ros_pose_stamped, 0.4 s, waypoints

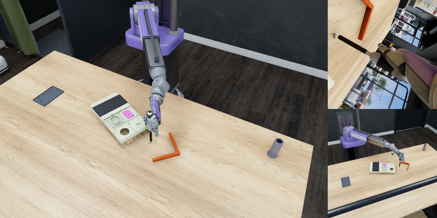R 814 455 150, 87 -40 -29, 39 92 -6, 0, tips 65 95 79, 21 43 86, 5 35 82, -11 34 78, -28 40 74. Base. Camera 1425 892 1021, -62 -33 -71, -48 88 1
pose: {position: {x: 0.8140, y: 0.4554, z: 0.1502}, orientation: {x: 0.143, y: 0.790, z: -0.146, w: 0.578}}
gripper: {position: 0.0000}
thumb: {thumb_x: 0.0654, thumb_y: 0.0952, thumb_z: 0.0793}
index: {index_x: 0.0212, index_y: 0.0428, index_z: 0.0862}
middle: {middle_x: 0.0052, middle_y: 0.0351, middle_z: 0.0818}
ring: {ring_x: -0.0110, ring_y: 0.0339, ring_z: 0.0781}
little: {little_x: -0.0281, little_y: 0.0401, little_z: 0.0740}
base: {forward: 0.0000, left: 0.0000, turn_left: 0.000}

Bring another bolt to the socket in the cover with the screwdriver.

pose: {position: {x: 0.8100, y: 0.4590, z: 0.1563}, orientation: {x: 0.144, y: 0.791, z: -0.146, w: 0.577}}
thumb: {thumb_x: 0.0644, thumb_y: 0.0947, thumb_z: 0.0808}
index: {index_x: 0.0213, index_y: 0.0421, index_z: 0.0823}
middle: {middle_x: 0.0052, middle_y: 0.0349, middle_z: 0.0767}
ring: {ring_x: -0.0109, ring_y: 0.0334, ring_z: 0.0737}
little: {little_x: -0.0281, little_y: 0.0395, little_z: 0.0726}
